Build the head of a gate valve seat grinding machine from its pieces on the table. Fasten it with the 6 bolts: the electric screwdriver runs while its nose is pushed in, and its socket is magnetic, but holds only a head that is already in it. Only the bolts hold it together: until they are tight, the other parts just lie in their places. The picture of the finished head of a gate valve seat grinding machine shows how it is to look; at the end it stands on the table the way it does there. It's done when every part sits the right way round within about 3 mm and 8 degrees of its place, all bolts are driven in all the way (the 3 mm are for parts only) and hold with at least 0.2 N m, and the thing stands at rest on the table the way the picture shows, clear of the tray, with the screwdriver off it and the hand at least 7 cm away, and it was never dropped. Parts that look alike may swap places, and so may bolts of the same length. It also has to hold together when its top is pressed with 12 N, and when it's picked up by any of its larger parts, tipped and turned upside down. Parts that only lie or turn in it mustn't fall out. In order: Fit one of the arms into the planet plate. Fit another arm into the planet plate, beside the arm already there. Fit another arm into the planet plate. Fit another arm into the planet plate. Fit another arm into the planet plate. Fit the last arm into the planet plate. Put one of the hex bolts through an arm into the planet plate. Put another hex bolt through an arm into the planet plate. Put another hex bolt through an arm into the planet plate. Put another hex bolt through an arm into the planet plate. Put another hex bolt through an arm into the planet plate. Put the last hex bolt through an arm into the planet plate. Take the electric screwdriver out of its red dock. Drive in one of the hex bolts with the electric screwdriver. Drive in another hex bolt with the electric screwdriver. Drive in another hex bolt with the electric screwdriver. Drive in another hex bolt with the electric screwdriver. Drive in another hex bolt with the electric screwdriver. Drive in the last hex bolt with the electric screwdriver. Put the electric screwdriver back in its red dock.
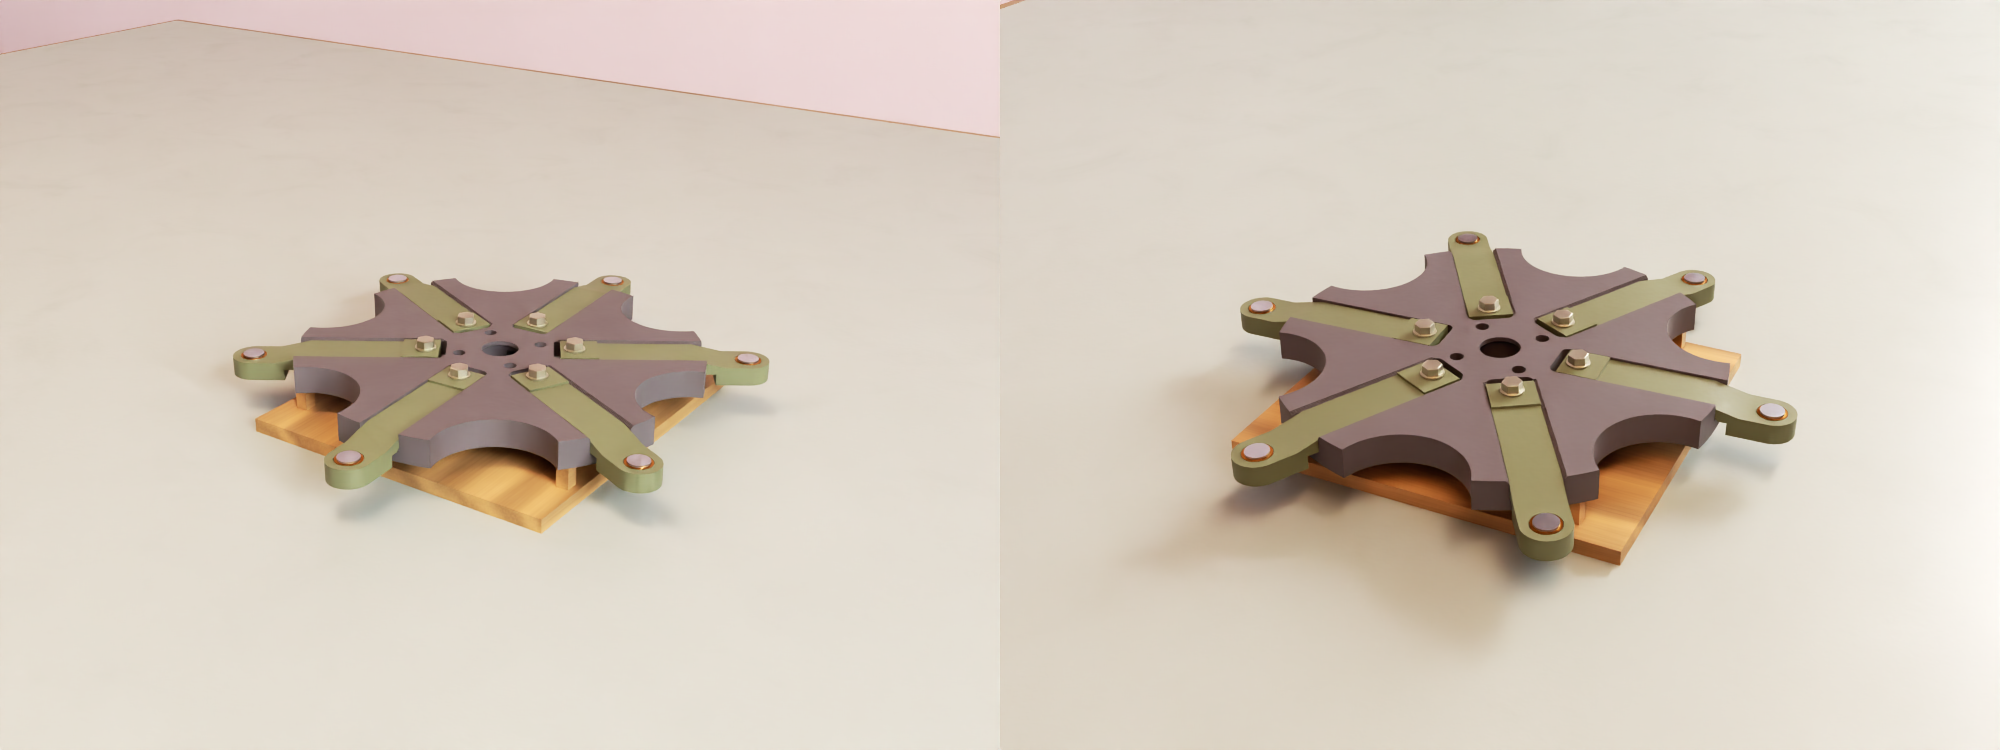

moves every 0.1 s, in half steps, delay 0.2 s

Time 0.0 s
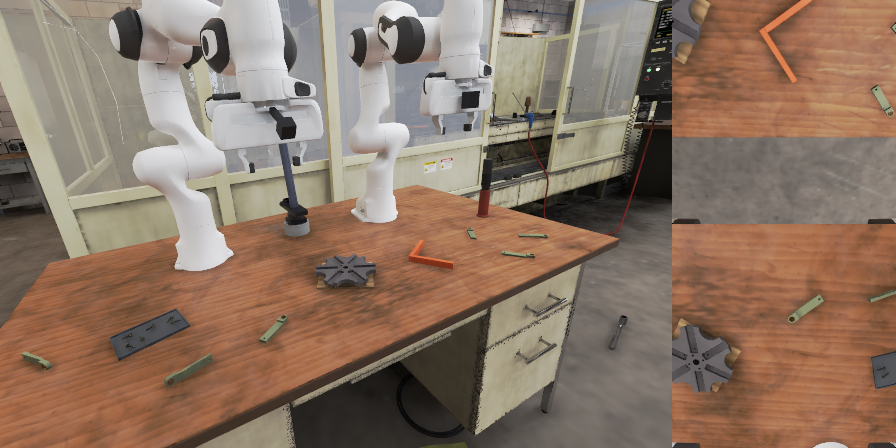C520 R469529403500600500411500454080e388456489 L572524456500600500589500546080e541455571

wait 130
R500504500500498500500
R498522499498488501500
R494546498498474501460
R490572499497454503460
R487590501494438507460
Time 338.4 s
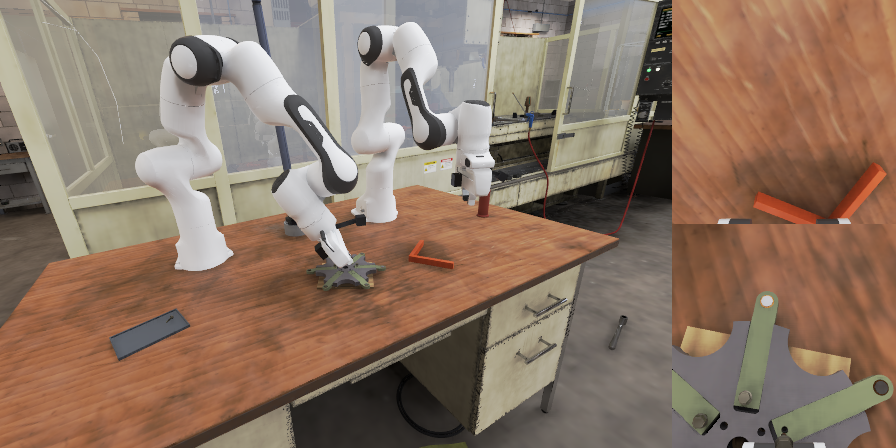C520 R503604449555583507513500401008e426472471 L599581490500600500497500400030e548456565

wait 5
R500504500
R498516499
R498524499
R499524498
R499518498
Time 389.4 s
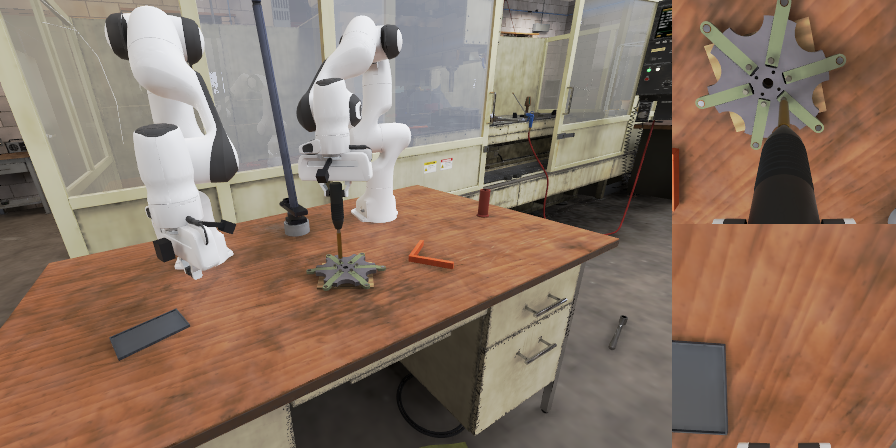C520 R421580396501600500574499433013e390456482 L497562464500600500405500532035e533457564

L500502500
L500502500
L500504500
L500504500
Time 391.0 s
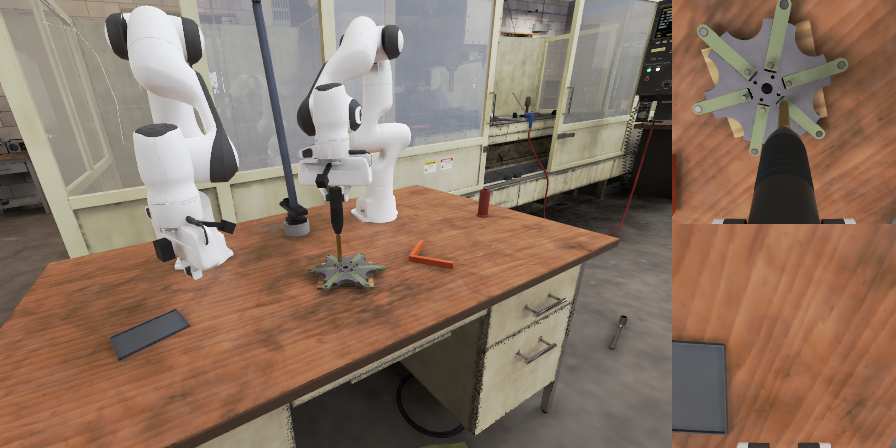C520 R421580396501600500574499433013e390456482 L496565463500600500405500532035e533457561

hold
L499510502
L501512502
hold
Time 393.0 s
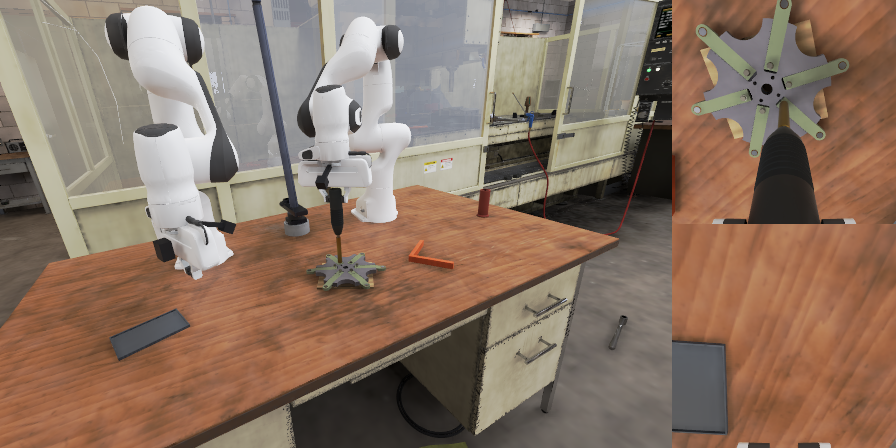C520 R421580396501600500574499433013e390456482 L496566463500600500405500532035e533457561

L499508502
hold
hold
hold
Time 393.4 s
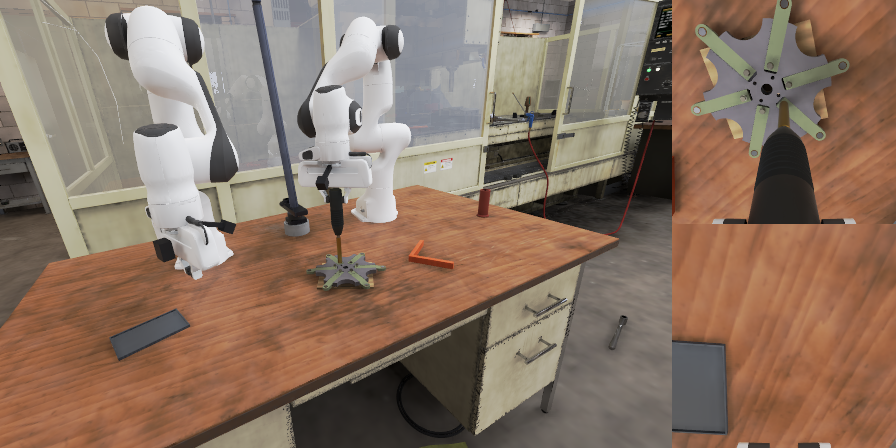C520 R421580396501600500574499433013e390456482 L496566463500600500405500532035e533457560

hold
hold
L499508502
hold
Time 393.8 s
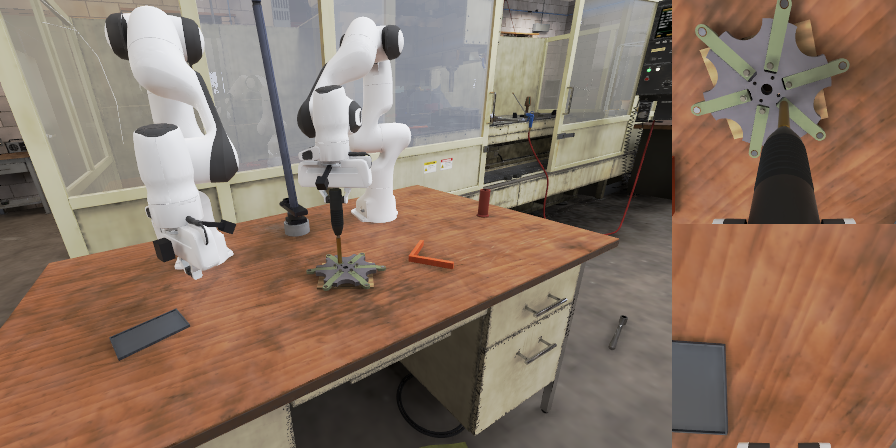C520 R421580396501600500574499433013e390456482 L496566463500600500405500532035e533457560

hold
hold
hold
hold
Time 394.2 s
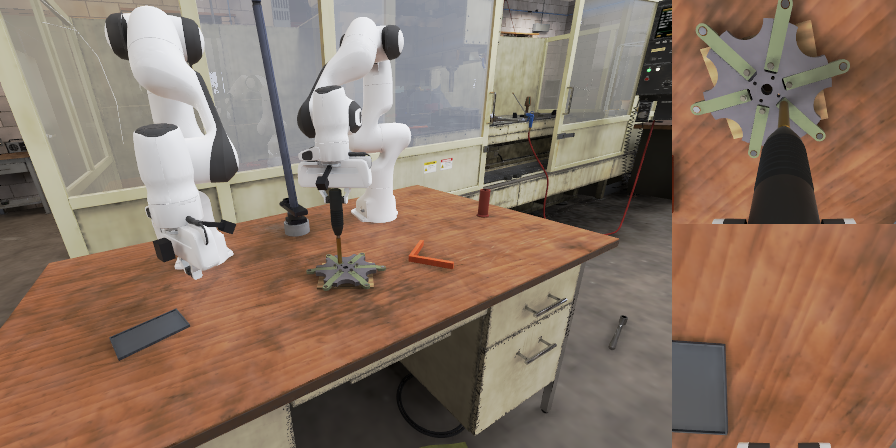C520 R421580396501600500574499433013e390456482 L496566463501600500405501532035e533457560

hold
L499506502
L499494502
L498480501
L493474494
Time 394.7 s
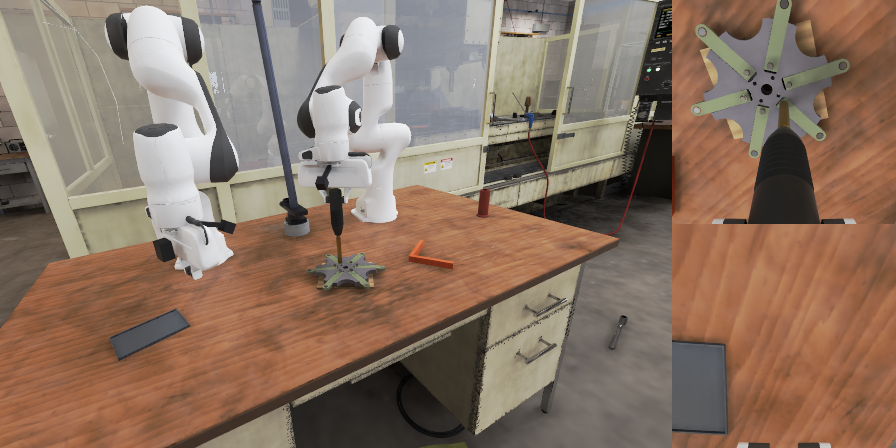C520 R421580396501600500574499433013e390456482 L496566463501600500405501532035e533457561

L488472484
L487482478
L487494478
L490500485
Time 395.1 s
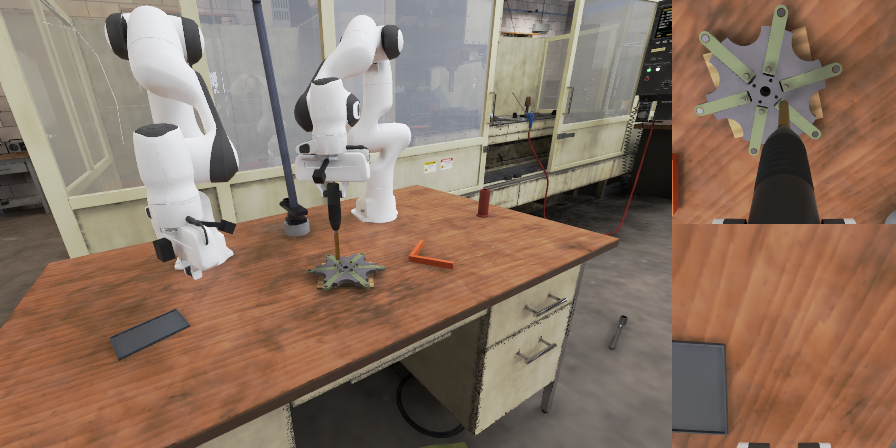C520 R421580396501600500574499433013e390456482 L494561461500600500405500532035e533457560

L494502492
L499502498
hold
hold
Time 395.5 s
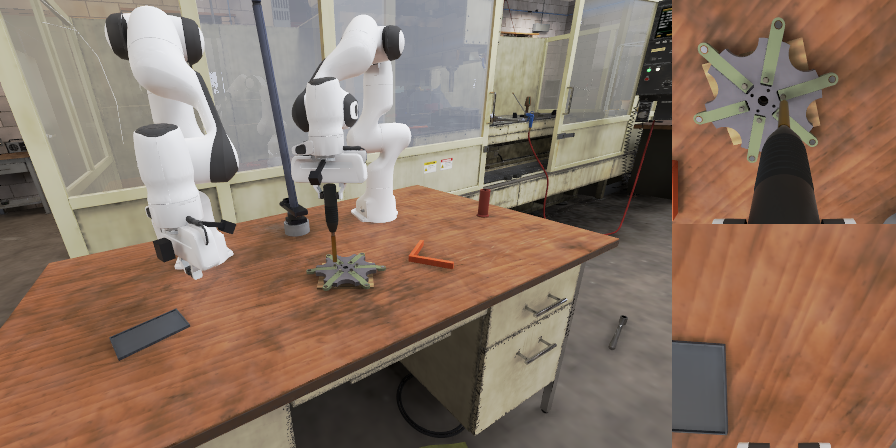C520 R421580396501600500574499433013e390456482 L493562458500600500405500532035e533458557

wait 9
L499498498
L498500493
L499500489
L498500491
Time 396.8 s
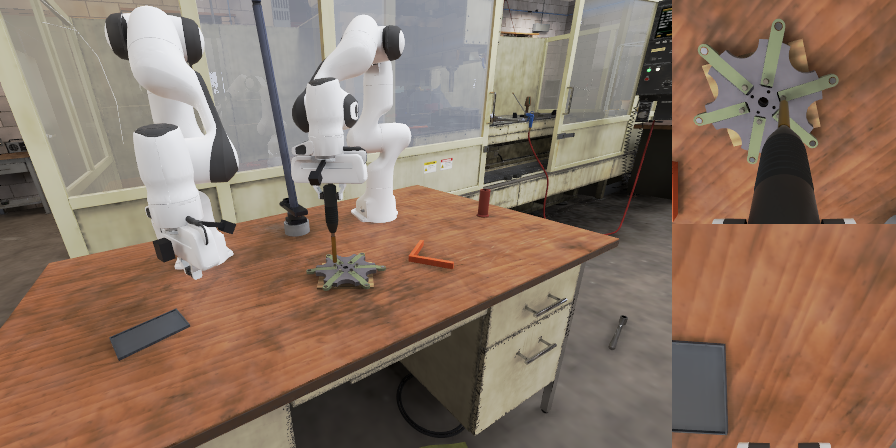C520 R421580396501600500574499433013e390456482 L493562458500600500405500532035e533458557

L499500496
L498502499
L500502500
L500502500
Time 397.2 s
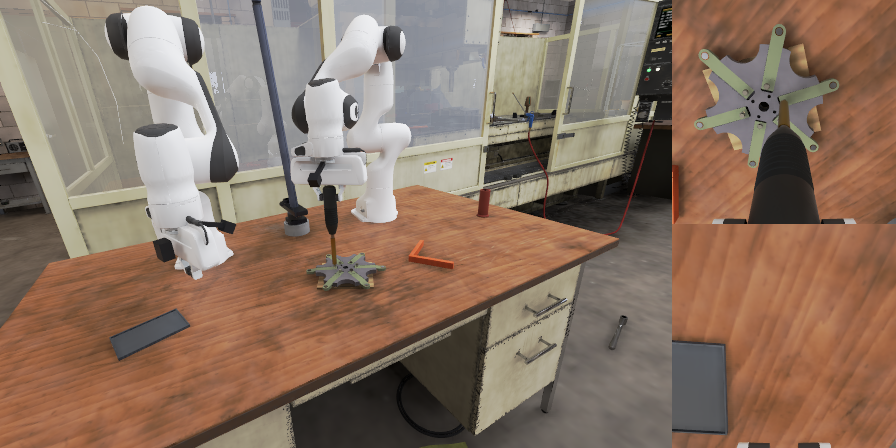C520 R421580396501600500574499433013e390456482 L493563457500600500405500532035e534459555

L498502499
L498502499
L498504499
L500506500
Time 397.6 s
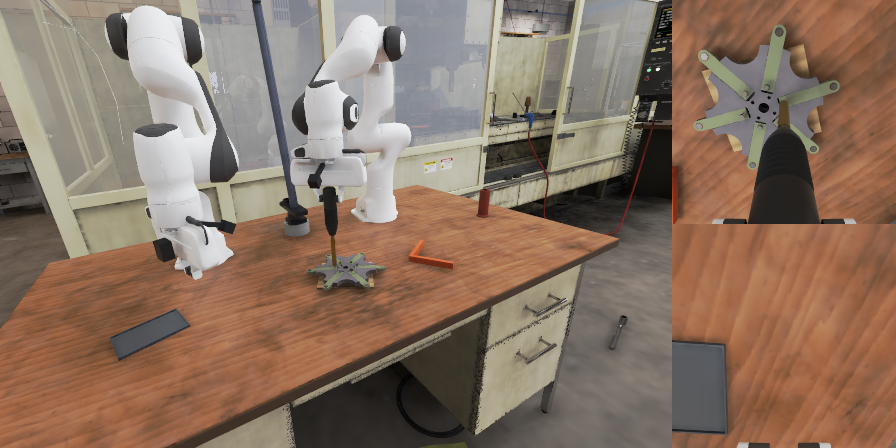C520 R421580396501600500574499433013e390456482 L492563456501600500405501532035e534459555

L499508502
L499510502
L499512502
L499512502
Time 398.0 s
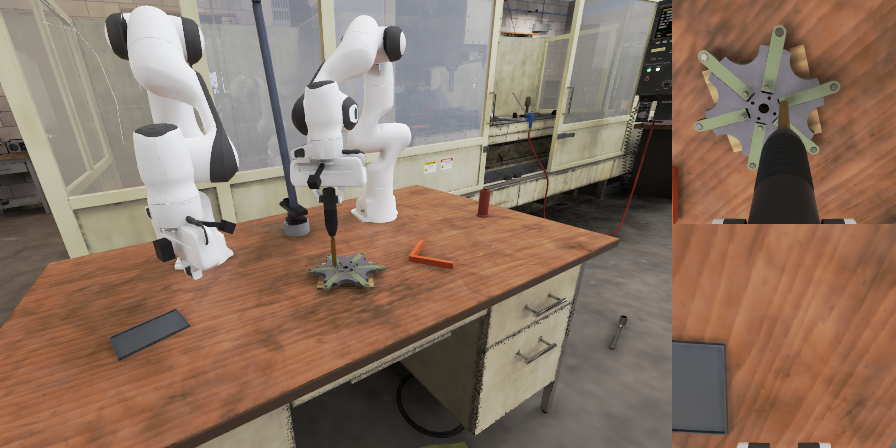C520 R421580396501600500574499433013e390456482 L492564456501600500405501532035e534459554

L499512502
hold
L500510500
hold
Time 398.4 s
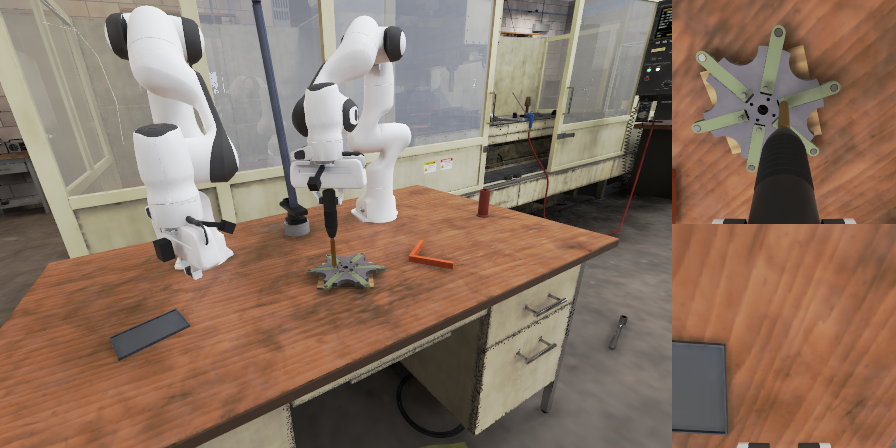C520 R421580396501600500574499433013e390456482 L492565456500600500405501532035e534459554

hold
L501510502
hold
hold
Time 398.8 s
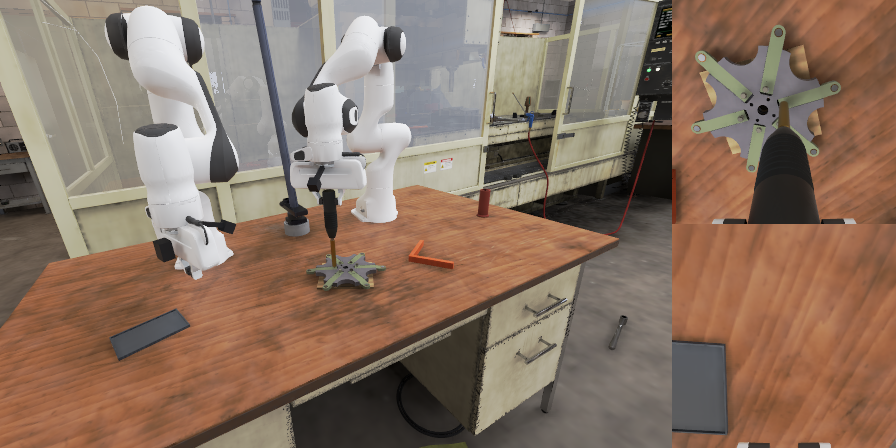C520 R421580396501600500574499433013e390456482 L492565456501600500405501532035e534459553

L501510502
hold
hold
hold
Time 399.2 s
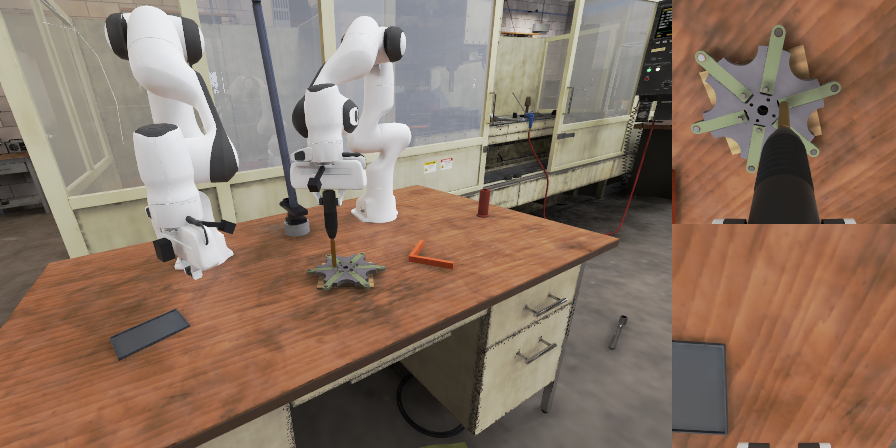C520 R421580396501600500574499433013e390456482 L492566456500600500405500532035e534459553

hold
hold
L500510500
hold
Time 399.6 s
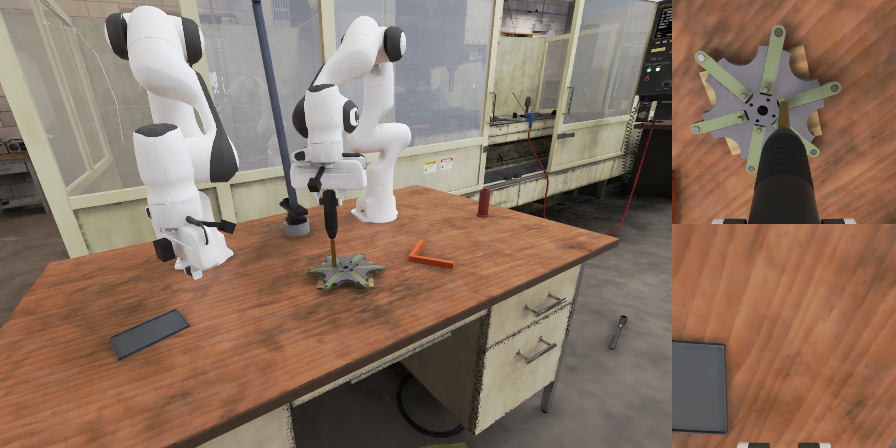C520 R421580396501600500574499433013e390456482 L492566456500600500405500532035e534459553

L501510502
hold
hold
hold
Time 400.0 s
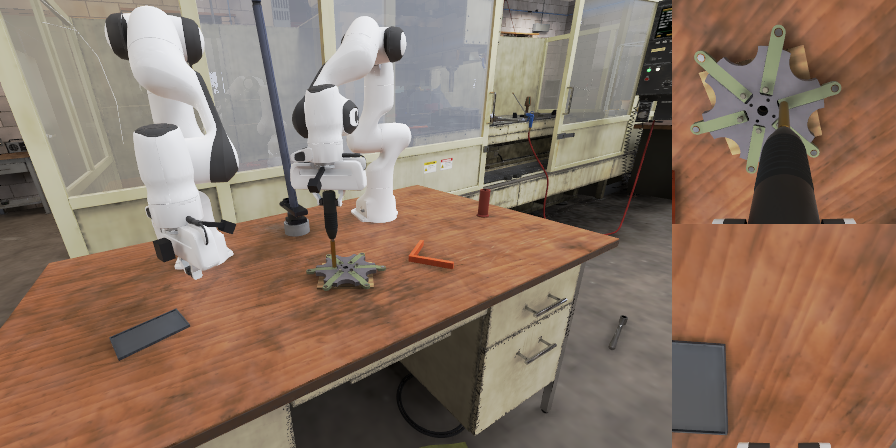C520 R421580396501600500574499433013e390456482 L492566456500600500405500532035e534459553

hold
hold
hold
hold
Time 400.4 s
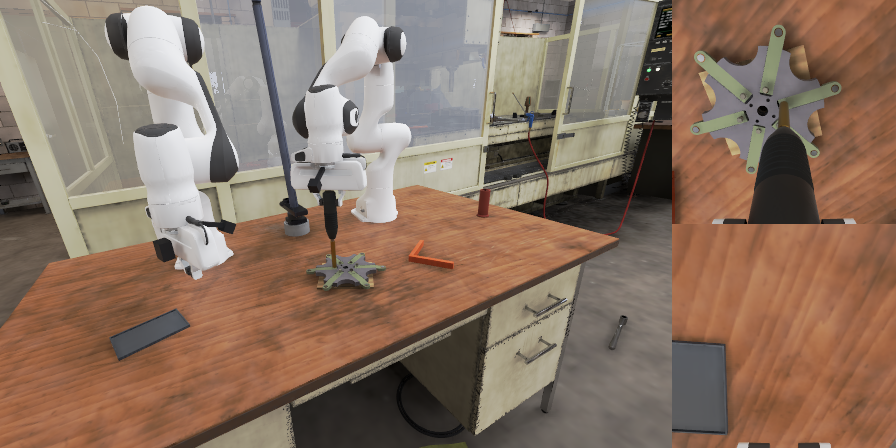C520 R421580396501600500574499433013e390456482 L492566456500600500405500532035e534459553

hold
hold
hold
hold
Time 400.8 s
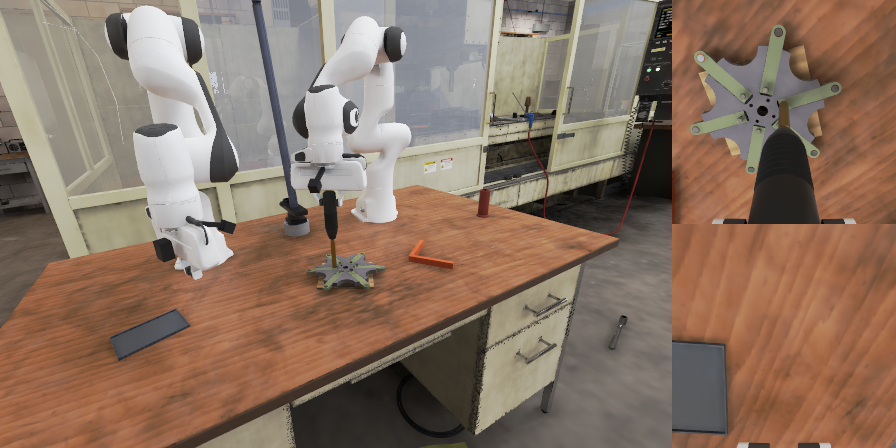C520 R421580396501600500574499433013e390456482 L492566456500600500405500532035e534459553

hold
hold
hold
hold
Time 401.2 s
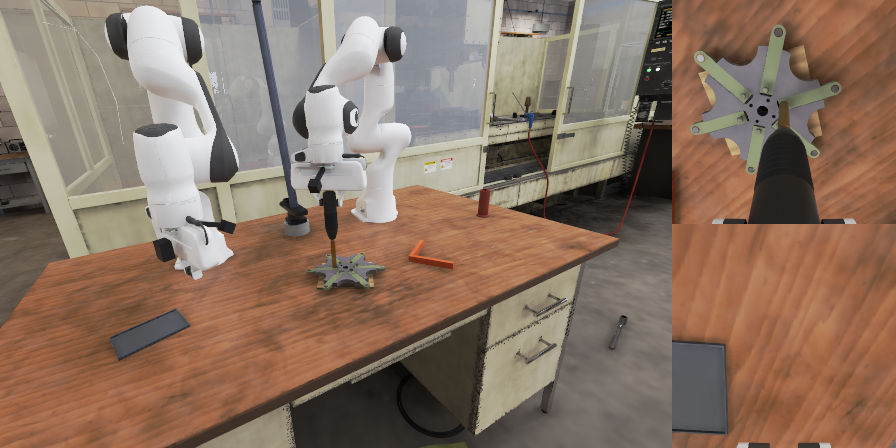C520 R421580396501600500574499433013e390456482 L492566456500600500405500532035e534459553

hold
hold
hold
hold
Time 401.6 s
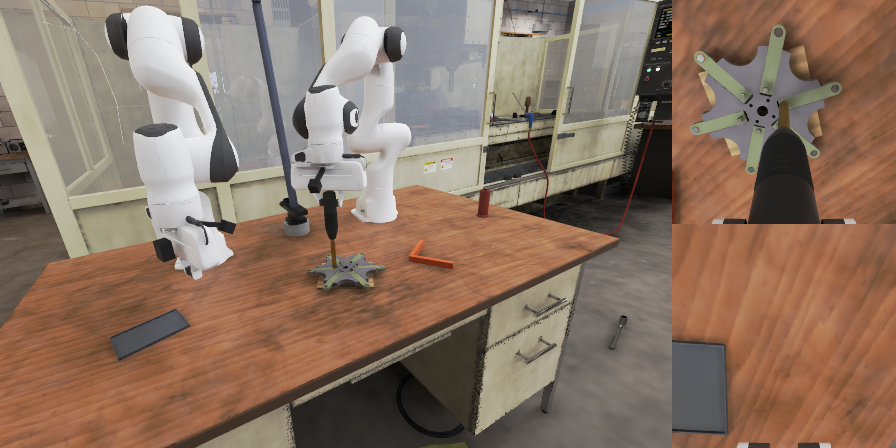C520 R421580396501600500574499433013e390456482 L492566456500600500405500532035e534459553

hold
hold
hold
hold
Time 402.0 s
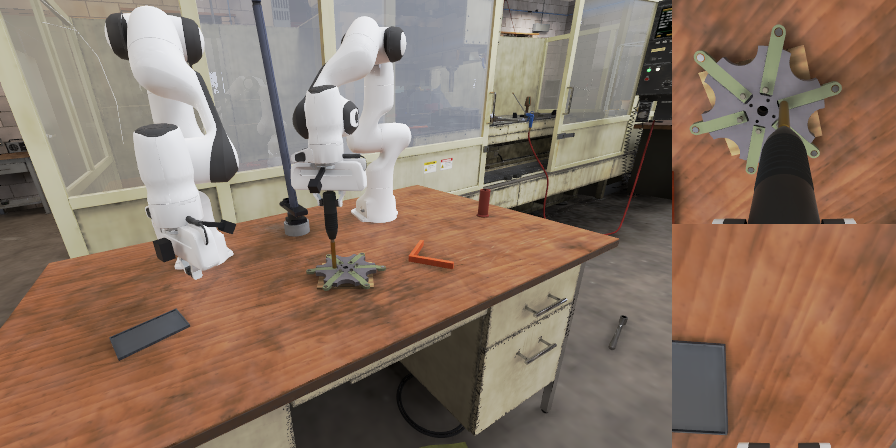C520 R421580396501600500574499433013e390456482 L492566456500600500405500532035e534459553

hold
hold
hold
hold
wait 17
